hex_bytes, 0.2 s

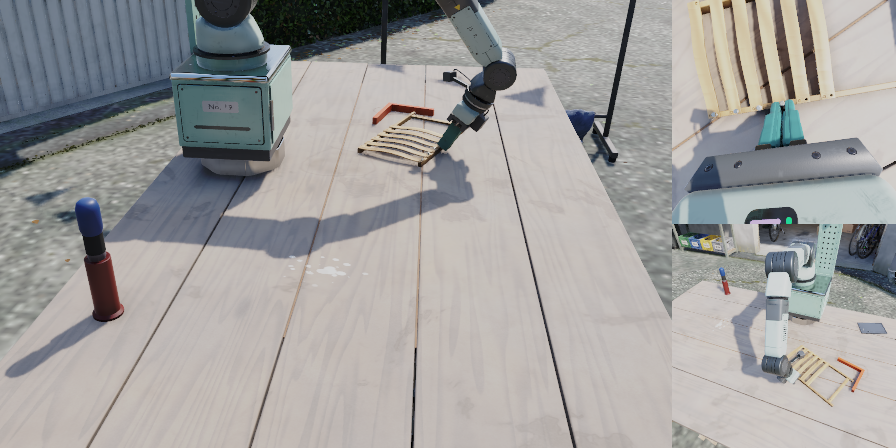R 261 610 1504, -42 87 26, 52 0 85, 7. Camera 634, 0 48 88, 100 0 0

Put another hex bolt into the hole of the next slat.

7F27FC80E800800800EE8
